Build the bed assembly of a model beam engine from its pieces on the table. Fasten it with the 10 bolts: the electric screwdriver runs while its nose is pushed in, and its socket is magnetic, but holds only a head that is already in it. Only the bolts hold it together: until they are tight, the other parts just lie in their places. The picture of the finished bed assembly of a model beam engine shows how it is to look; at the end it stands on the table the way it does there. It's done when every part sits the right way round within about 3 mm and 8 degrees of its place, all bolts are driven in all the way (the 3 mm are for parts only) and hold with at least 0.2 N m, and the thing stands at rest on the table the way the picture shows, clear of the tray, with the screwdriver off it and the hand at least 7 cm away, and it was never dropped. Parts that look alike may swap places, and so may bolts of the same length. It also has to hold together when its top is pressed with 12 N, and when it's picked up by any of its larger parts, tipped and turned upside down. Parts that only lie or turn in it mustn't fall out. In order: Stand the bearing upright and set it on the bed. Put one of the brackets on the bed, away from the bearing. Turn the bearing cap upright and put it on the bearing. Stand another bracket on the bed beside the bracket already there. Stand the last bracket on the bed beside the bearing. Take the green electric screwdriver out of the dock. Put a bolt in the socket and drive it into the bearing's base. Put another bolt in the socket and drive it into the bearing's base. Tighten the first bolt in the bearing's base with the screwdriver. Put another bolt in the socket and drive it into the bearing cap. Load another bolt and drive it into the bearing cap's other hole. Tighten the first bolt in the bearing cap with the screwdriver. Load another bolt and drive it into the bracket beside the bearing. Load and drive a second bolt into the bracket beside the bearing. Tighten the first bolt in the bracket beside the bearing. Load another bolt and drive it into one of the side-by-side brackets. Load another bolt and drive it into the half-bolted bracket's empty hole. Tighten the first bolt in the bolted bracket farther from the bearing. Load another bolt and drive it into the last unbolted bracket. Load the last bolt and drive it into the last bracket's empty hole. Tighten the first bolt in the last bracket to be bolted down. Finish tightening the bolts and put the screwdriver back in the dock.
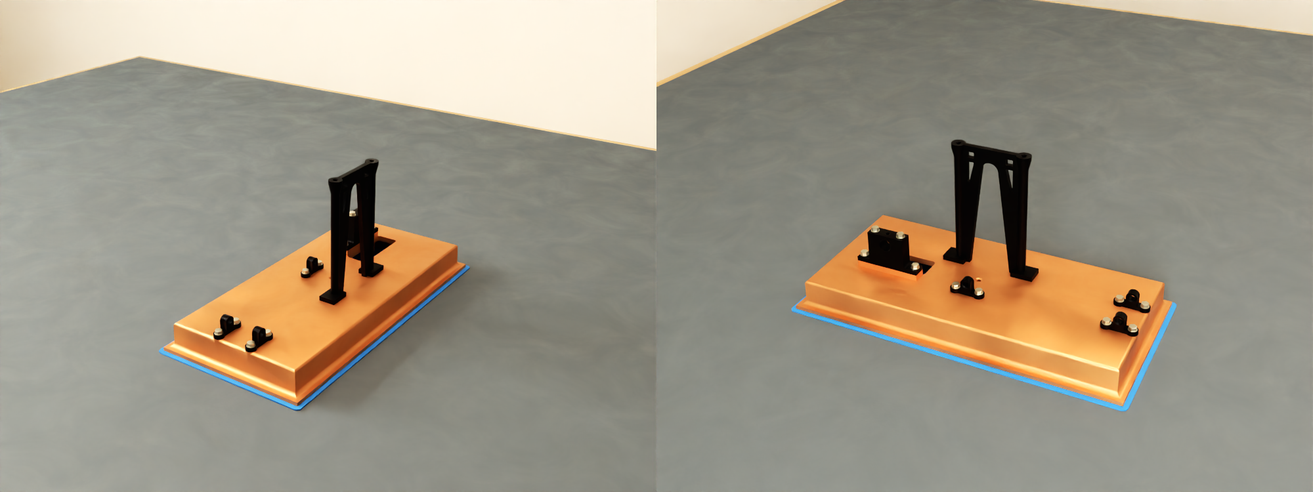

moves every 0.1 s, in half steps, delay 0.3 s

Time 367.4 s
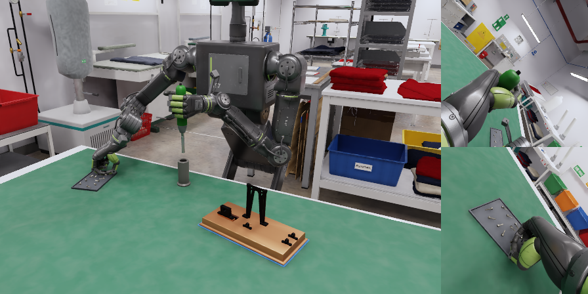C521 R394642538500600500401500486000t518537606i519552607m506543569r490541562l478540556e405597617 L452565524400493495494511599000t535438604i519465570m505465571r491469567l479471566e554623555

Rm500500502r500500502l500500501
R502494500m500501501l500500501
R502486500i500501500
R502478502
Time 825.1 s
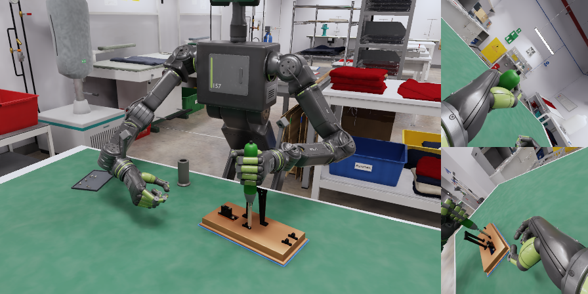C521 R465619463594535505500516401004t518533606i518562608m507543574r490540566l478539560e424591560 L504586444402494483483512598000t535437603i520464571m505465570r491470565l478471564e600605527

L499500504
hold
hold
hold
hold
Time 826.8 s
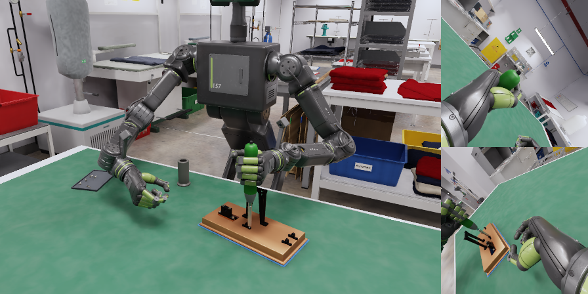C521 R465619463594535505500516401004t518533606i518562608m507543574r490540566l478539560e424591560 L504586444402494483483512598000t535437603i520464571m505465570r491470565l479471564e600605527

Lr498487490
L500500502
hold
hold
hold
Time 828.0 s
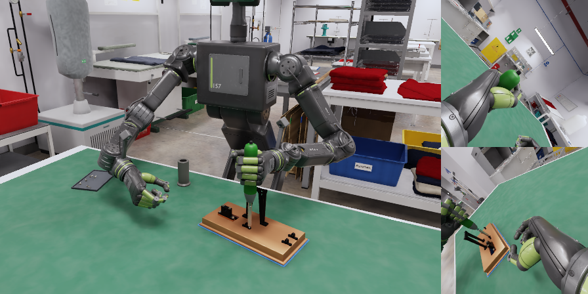C521 R465619463594535505500516401004t518533606i518562608m507543574r490540566l478539560e424591560 L503586444402494483483512598000t535437603i520464571m505465570r491470565l479471564e600605527

hold
L498500502
hold
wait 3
Lr499486490l500490485
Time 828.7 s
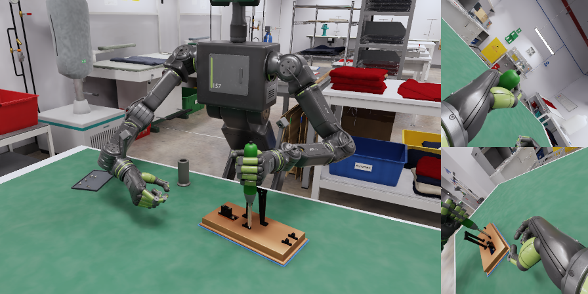C521 R465619463594535505500516401004t518533606i518562608m507543574r490540566l478539560e424591560 L503586444402495483483512598000t536437603i520464571m505465570r491470565l478471564e600605527

L499496504
L499494504i501492485
Ll500490484
hold
L500498502
L498500502
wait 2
Lm501490485
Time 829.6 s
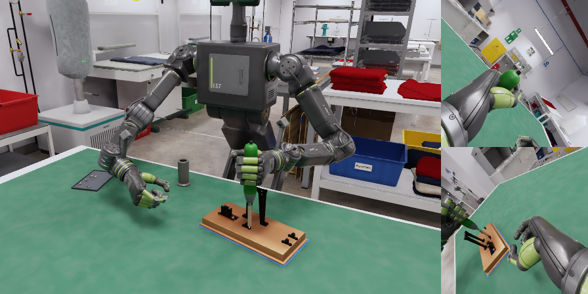C521 R465619463594535505500516401004t518533606i518562608m507543574r490540566l478539560e424591560 L503586444402494483483513598000t535437603i520464571m505465570r491470565l478471564e600605527

hold
hold
Lr498487489
hold
L499496504m500490486
L499494504
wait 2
L499496504m500490486
L499500504
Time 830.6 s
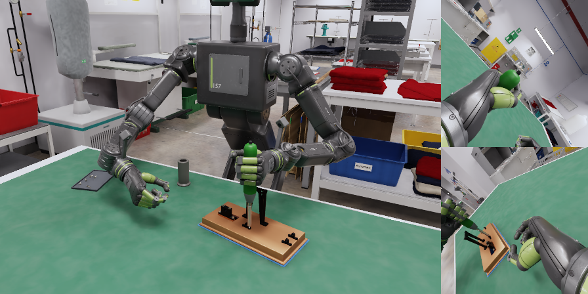C521 R465619463594535505500516401004t518533606i518562608m507543574r490540566l478539560e424591560 L503586444402494483483512598000t536437603i520464571m506465570r491470565l478471564e600605527

Ll501490484
hold
Lm499490485
hold
Ll500490484
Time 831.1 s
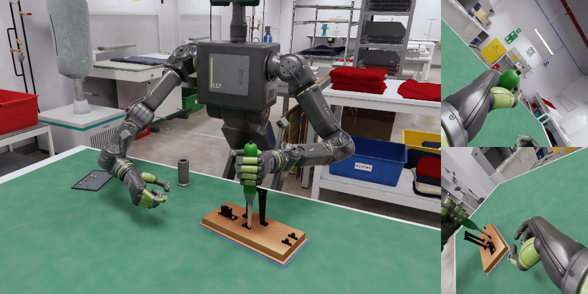C521 R465619463594535505500516401004t518533606i518562608m507543574r490540566l478539560e424591560 L503586444402494484483513598000t536437603i520464571m506465570r491470565l479471564e600605527

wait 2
L500498502
L500494502
L499494504m500490486
hold
L499494504
L499498504r499486490
hold
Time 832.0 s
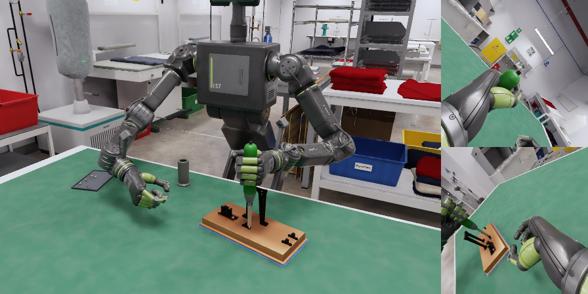C521 R465619463594535505500516401004t518533606i518562608m507543574r490540566l478539560e424591560 L503586444402494483483512598000t535437603i520464571m505465570r491470565l479471564e600605527

L497500504l499490484
hold
hold
hold
hold
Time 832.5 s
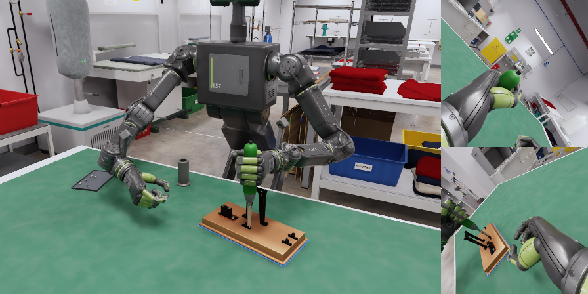C521 R465619463594535505500516401004t518533606i518562608m507543574r490540566l478539560e424591560 L503586445402494484483513598000t535437603i520464571m505465570r491469565l478471564e600605527

L500498502r498487489
Ll500490483
L498500502
L496500501
L496502501
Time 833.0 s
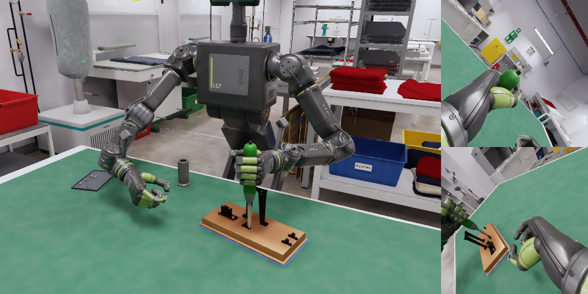C521 R465619463594535505500516401004t518533606i518562608m507543574r490540566l478539560e424591560 L503586444402495484483513598000t535437603i520464571m505465570r491470565l478471564e600605527

Lm500490485
L497502504
L497504504
hold
hold
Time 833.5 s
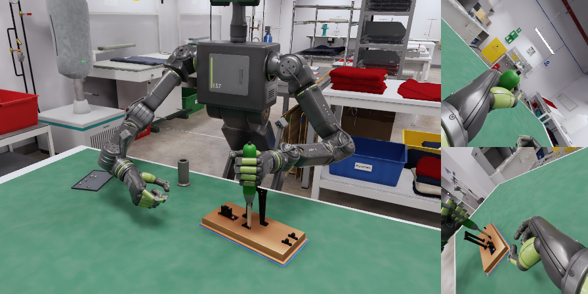C521 R465619463594535505500516401004t518533606i518562608m507543574r490540566l478539560e424591560 L503586444401495483483513598000t535437603i520464571m505465570r491470565l478471564e600605527

L498504502r498486490
Ll500490484
hold
hold
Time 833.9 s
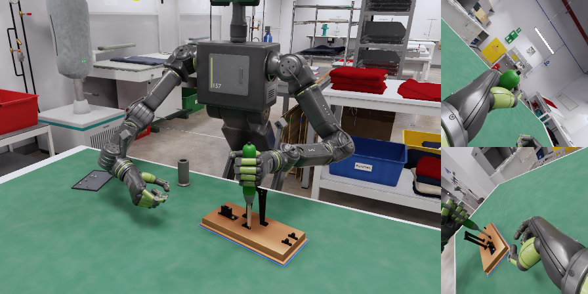C521 R465619463594535505500516401004t518533606i518562608m507543574r490540566l478539560e424591560 L503587444401496483483513598000t535437603i520464571m505465570r491470565l478471564e600605527

hold
hold
hold
Lm501490486l501490484
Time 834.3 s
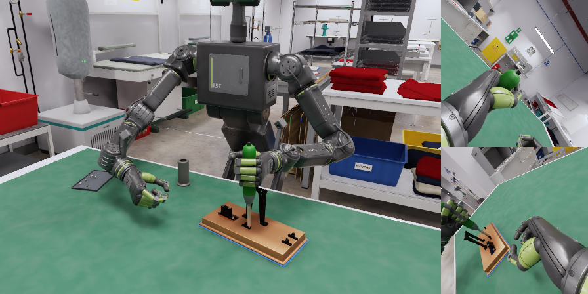C521 R465619463594535505500516401004t518533606i518562608m507543574r490540566l478539560e424591560 L503587444401496483483513598000t535437603i520464571m505465570r491470565l478471564e600605527

hold
hold
hold
Lm500490486
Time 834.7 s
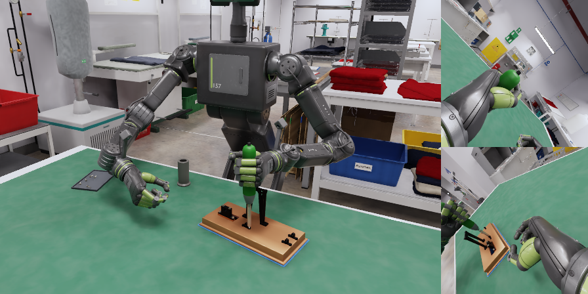C521 R465619463594535505500516401004t518533606i518562608m507543574r490540566l478539560e424591560 L503587444401496483483513598000t535437603i520464571m506465570r491470565l479471564e600605527

Lr499487489
Ll500490484
Li501493484
hold
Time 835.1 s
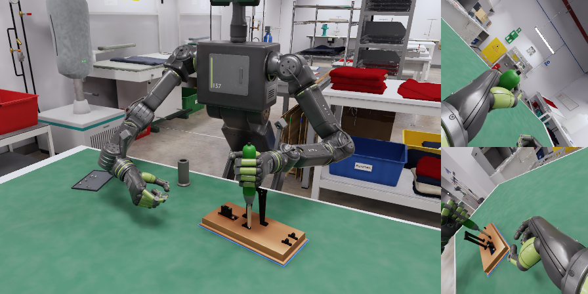C521 R465619463594535505500516401004t518533606i518562608m507543574r490540566l478539560e424591560 L503587444401496483483513598000t535437603i520464571m506465570r491470565l479471564e600605527

Lm499490486
hold
hold
hold
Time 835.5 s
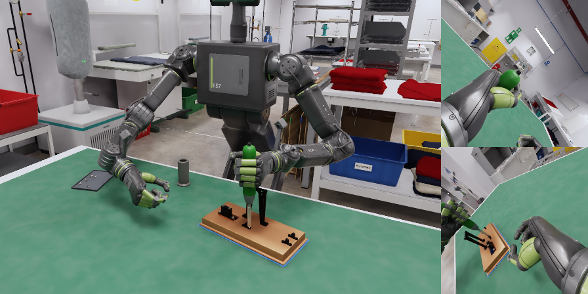C521 R465619463594535505500516401004t518533606i518562608m507543574r490540566l478539560e424591560 L503587444401496483483513598000t535437603i520464570m506465570r491470565l479471564e600605527

hold
hold
Ll499490484
hold
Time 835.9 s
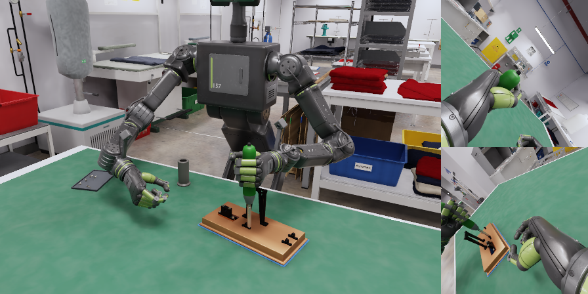C521 R465619463594535505500516401004t518533606i518562608m507543574r490540566l478539560e424591560 L503587444401496483483513598000t535437603i520464571m505465570r491470565l479471564e600606527

hold
Lr498486490l500490484
hold
Li502492485m500490485
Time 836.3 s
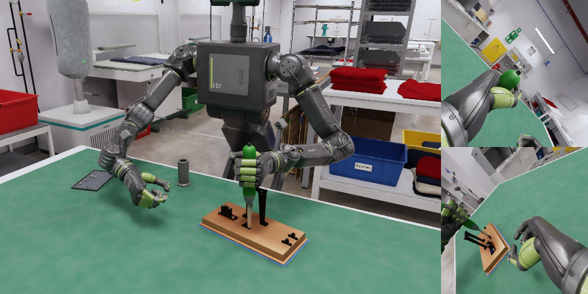C521 R465619463594535505500516401004t518533606i518562608m507543574r490540566l478539560e424591560 L503587444401496483483513598000t535437603i520464570m505465570r491470565l478471564e600606527

hold
hold
hold
hold
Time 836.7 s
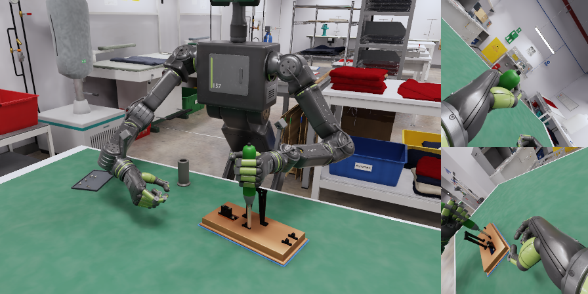C521 R465619463594535505500516401004t518533606i518562608m507543574r490540566l478539560e424591560 L503587444401496483483513598000t536437603i520464571m505465570r491470565l478471564e600606527

Rt500501500i500499500
R490500508501502504500t500501499i500498499l501500499 L499498504
R476500518504508509500t500504498i500496498m500500497r500501498l501500497 L501492504i501492485
R458500531509514516500i501496498r500500497 L501490504
R441500544513518521500t500503499m500500497r500500497e430484558 L501490504
R433502553512520525500t500498501i500502501m499500502r500500502l500500502 L501486504
R433502555512520525500r500500502l500500502 L501484504
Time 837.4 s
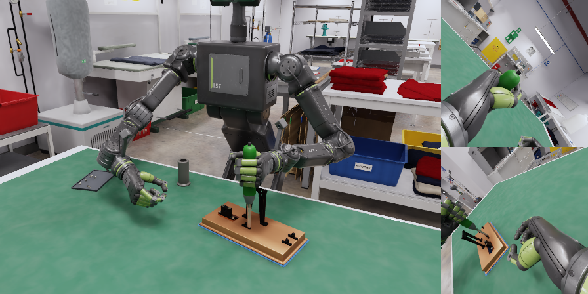C521 R463620465592538503496517402002t518534606i518560607m507543573r490540565l479539559e421591563 L503587444401495483483513598000t536437603i520464571m505465570r491470565l478471564e600605527

R433504553514520525500m500500502 L499484504
R432504551514520525500t500499501m500500502r500500501l500500501 L500486502
R433504547514520525500 L500484502m501490486
R433502545514522525500m500500501 L500482500
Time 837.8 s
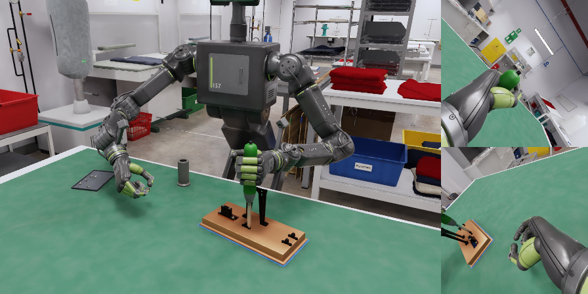C521 R449621475584554494478524405001t518535606i519559607m506543573r490540565l479539559e406587577 L503585445402494484483513598000t535437603i520464571m505465570r491470565l478471564e600605528

R434502547514522525500 L500480502
R434504549514520525500 L499480504r498487489
R434506549513520527500e477470535 L501486504
R432506549513520527500 L502492502m500490486l501490484
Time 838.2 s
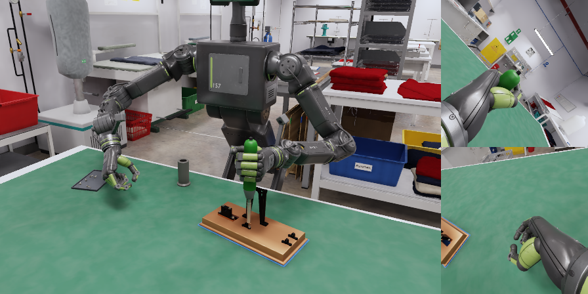C521 R431623486569572488455528415003t518534606i519560607m506543574r490540566l479539559e395578590 L503582444402493483483512598000t535437603i520464571m506465570r491470565l478471564e601604526

R434506549514522525500
R434504547514522525500
R435504545513520527500 Ll500490484
R435506545513520527500
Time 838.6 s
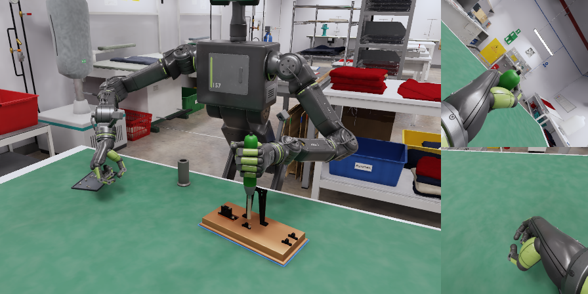C521 R416625497551585486437526427003t518534607i519560607m506543574r490540566l479539559e391573598 L503580445402493483483513598000t535437603i520464571m506465570r491470565l479471564e601603525

R437506545514520525500
R436508547514522525500 Lm500490486r499486490
R438508548513522527500
R436510547513520527500e494490511
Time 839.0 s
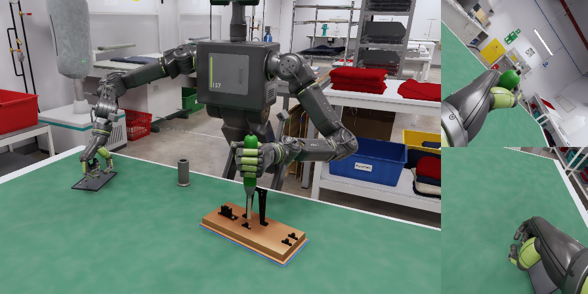C521 R400627507531594489422518441003t518534607i519560607m506543574r490540566l479539559e389570604 L503580445402493484483513598000t535437603i520464571m506465570r491470565l479471564e601603525

R439512544514520525500
R444512541512520523500
R460518531507514516500 Lm499490486
R481528517504506509500
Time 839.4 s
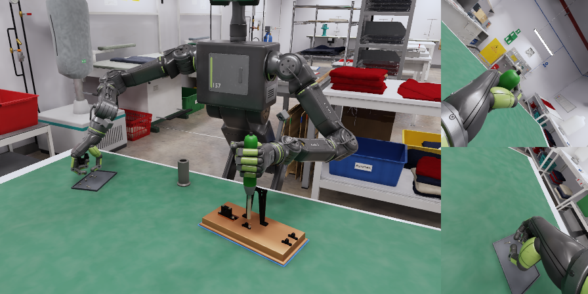C521 R385630517511599495411507456003t518534607i519560607m506543574r490540566l479539559e388569606 L503580445402493483483512598000t535437603i520464571m506465570r491470565l479471564e602603525

R495522505
hold
hold
R502498502
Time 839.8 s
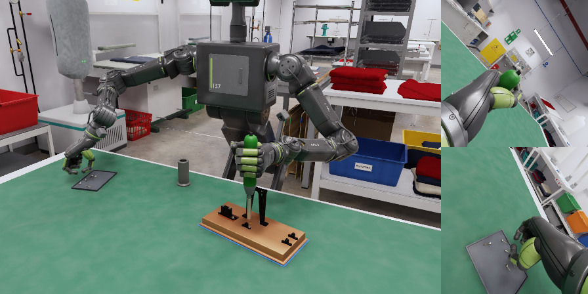C521 R378635523500600500407500464003t518534607i519560607m506543574r490540566l479539559e389570607 L503580445402493484483513598000t535437603i520464571m505465570r491470565l479471564e602603524

hold
Lm500490485
Lr498487489
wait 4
Lm500490486
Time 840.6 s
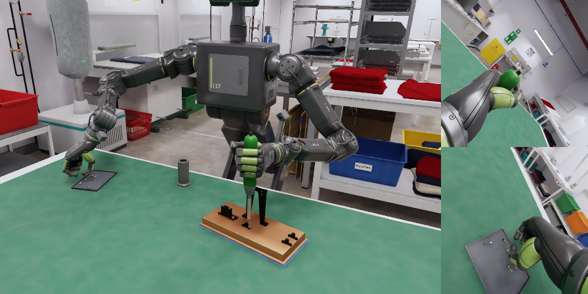C521 R377636523500600500407500464003t518534607i519560607m506543574r490540566l479539559e389570607 L503580445402493484483513598000t535437603i520464571m505465570r491470565l479471564e602603525

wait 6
Lm501490486l499490484
Lr499486490
hold
Li502492485
hold
hold
Lm500490486l500490484
hold
hold
hold
Li501492485
Lm499490485
hold
Lr498487489
Ll501490484
hold
hold
hold
Lm500490486
hold
hold
Lr498486490
hold
hold
Ll500490485
hold
hold
Ll500490484
Lm501490485
Lr499487489
hold
hold
hold
Lm500490486
hold
hold
hold
hold
Ll499490484
hold
hold
Lm500490486l500490484
hold
hold
hold
hold
Li502492486m499490485
hold
hold
hold
hold
hold
Lm500490486
Ll500490483
Li501492485r498486490
hold
hold
hold
hold
hold
Lm500490485
hold
hold
Ll501490483
Lm501490486
Lr499487489
hold
hold
hold
hold
Lm500490486l500490484
hold
hold
hold
hold
Lm499490486
hold
hold
hold
hold
Lr498486490
R503502496500502500500
R506510489500506500500 Lm500490485
R506516487500508500500
R506518489498506500500
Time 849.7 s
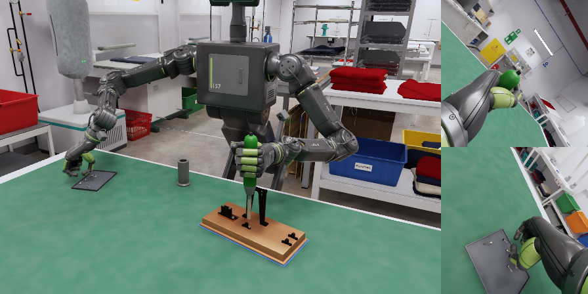C521 R377636523500600500407500464003t518534607i519560607m506543574r490540566l479539559e389570607 L503580445402493484483513598000t535437603i520464571m505465570r491470565l479471564e602603525

R503514494 Ll499490484
R500510498500502502500
hold
R502500502500500500500 Li502492485l500490484
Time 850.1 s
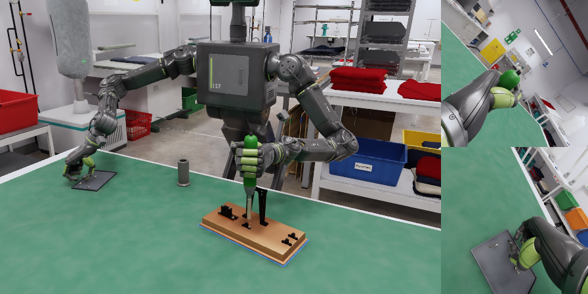C521 R379639520501600500405501468003t518534607i519560607m506543574r490540566l479539559e390573603 L503580444402494483483512598000t535437603i520464571m505465570r491470565l479471564e602603525

Rt500501500i500499500
Rt500504500i500496501 Lm501490486r498487489
hold
Ri500495500
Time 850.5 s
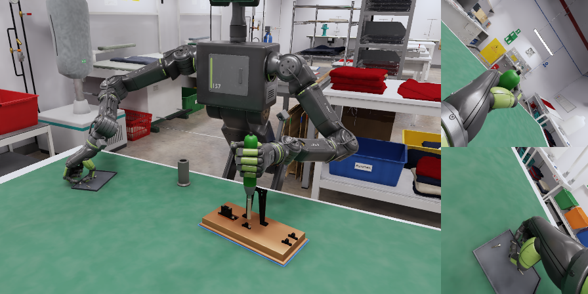C521 R379641520500600500405500469003t518534607i519560607m506543574r490540566l479539559e391574602 L503580445402493484483513598000t535437603i520464571m505465570r491470565l478471564e602603525

Rt500502500i501495500
Ri501495500
Rt500498499i500499499
Rt500501499i500497499m500500498r500500498l500500499 Lm500490486
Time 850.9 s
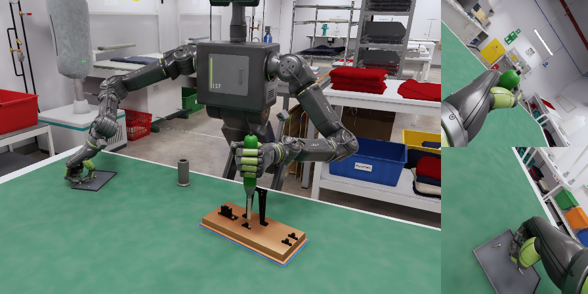C521 R379641520500600500405500468000t518538607i519555608m506543574r490540566l479539559e391574602 L503580445402494484483513598000t535437603i520464571m506465570r491470565l478471564e602603525

Rm500500497r500500497l500500498 Lr499486490
Rm500500497l500500497
Rm500500497r500501498
R502498500t500502499r500501498l500501498 Ll501490484
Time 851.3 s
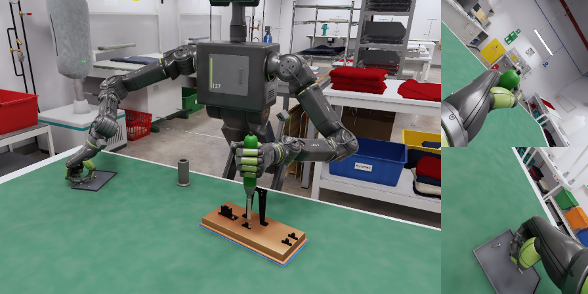C521 R379641520500600500405500468000t518538606i519552608m506543573r490540565l479539559e391574602 L503580445402493484483513598000t535437603i520464571m506465570r491470565l478471564e602603525

R506496501
R510496500i500499499
R513498498 Lm499490485l500490484
R513498498
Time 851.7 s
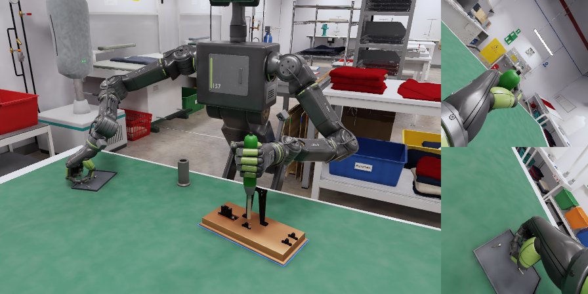C521 R379641520500600500405500469000t518539606i519551608m506543570r490541562l478540556e391574602 L503580445402493484483513598000t535437603i520464571m506465570r491470565l479471564e602603525

R512498500 Li501492485
R510498500 Lr498487489
R508498499
hold
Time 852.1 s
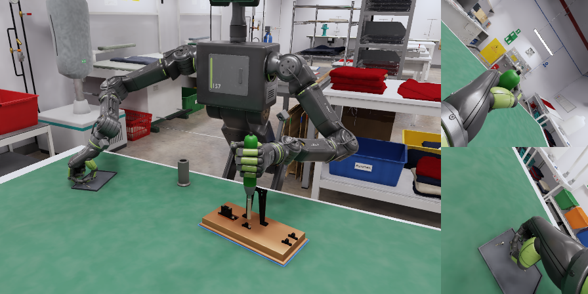C521 R382641519500600500405500468000t518539606i519551607m506543570r490541562l478540556e391575601 L503580445402493484483513598000t535437603i520464571m505465570r491470565l479471564e602603525

R502498502
Rt500501500 Lm500490486
Rt500498500i500504500m500500502r500500502l501500502
Rt500496501i499508501r500499503l501499503
Rt500495501i499508501m500500502
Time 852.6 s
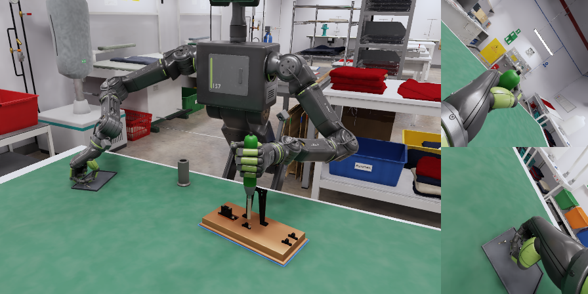C521 R383641519500600500405500468000t518539606i519551607m506543570r490541562l478540556e391575601 L503580445402493484483513598000t535437603i520464571m505465570r491470565l479471564e602603525

Rm500500502r500500502l500500502
Rt500498500m500500502r500500502l500500501
Rm500500502l500500501
hold
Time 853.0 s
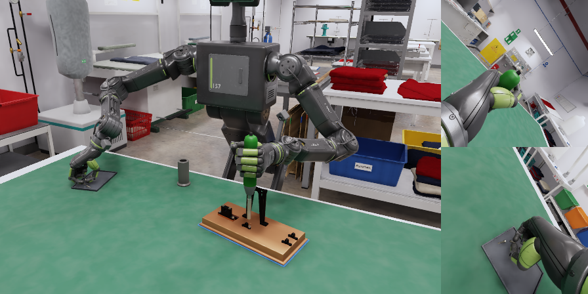C521 R383641519500600500405500468001t518535607i518559608m506543572r490540565l479539558e391575601 L503580445402493484483513598000t535437603i520464571m505465570r491470565l479471564e602603525

R500492502 Lm501490486
R500484502
R499478504
R499474508
R498476512e492482509
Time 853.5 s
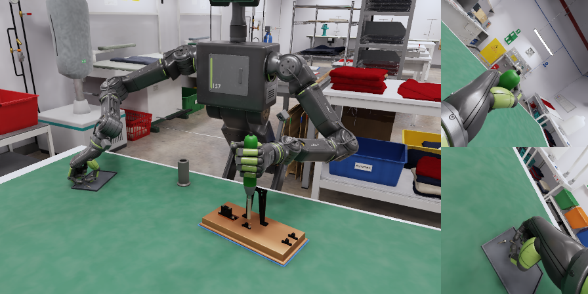C521 R382640519500600500405500468003t518534606i518560608m507543574r490540566l479539560e391575601 L503580445402493484483513598000t535437603i520464571m506465570r491470565l479471564e602603525

R497484514 Lr499486490
R498492512 Lm500490485
R499496506 Li501493485
hold
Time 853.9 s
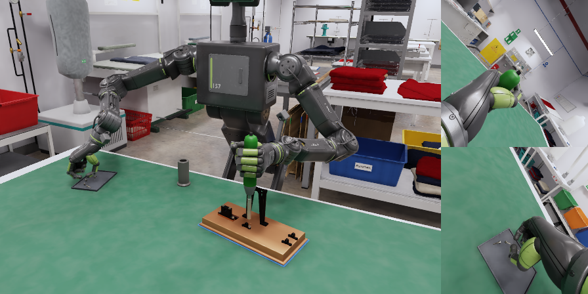C521 R382636520500600500405500468003t518534606i518560608m507543574r490540566l479539560e390572603 L503580445402493484483513598000t535437603i520464571m506465570r491470565l479471564e602603525

hold
hold
hold
Ll499490484
Lm499490486
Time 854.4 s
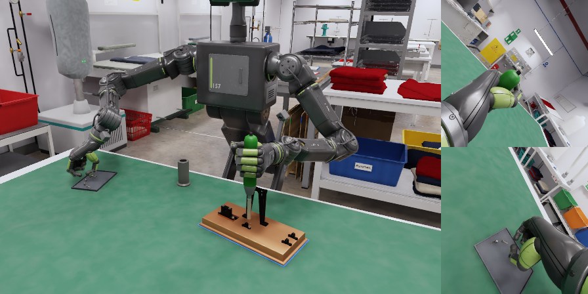C521 R382635521500600500405500468003t518534606i518560608m507543574r490540566l479539560e389571604 L503580445402493484483513598000t535437603i520464571m505465570r491470565l478471564e602603525

hold
hold
Lr498487489l500490484
hold
hold
hold
Li502493485m500490485
hold
hold
hold
Lm500490486
Ll501490484
hold
hold
hold
Ll500490484
Lm501490486r499486490
hold
hold
Li501493484
hold
Lm500490485
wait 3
Lm500490486
hold
Lr498487489
R502502498500494500500 Li501492485
R503510492500484500500 Lm499490486
R504516491500476502500
R504520489500474502500
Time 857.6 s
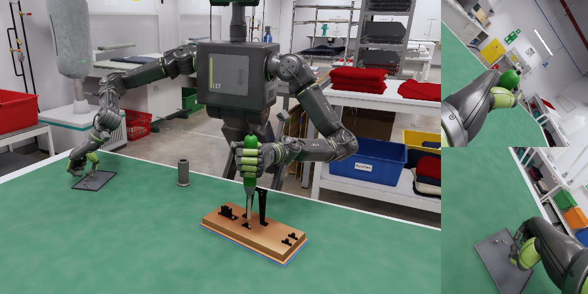C521 R382635521500600500406500467003t518534606i518560608m507543574r490540566l479539560e389571604 L503580445402493484483513598000t535437603i520464570m506465570r491470565l479471564e602603525

R503518492498482500500
R503514496498492500500
R500508500
hold
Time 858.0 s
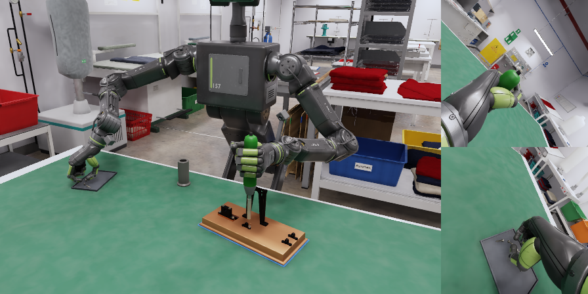C521 R382639519500600500412500452003t518534606i518560608m507543574r490540566l479539560e390572605 L503580445402493484483513598000t535437603i520464571m505465570r491470565l479471564e602603525

Lm500490486
R502498502
hold
R502500502
R502502502 Lr498486490l500490485
R500502502
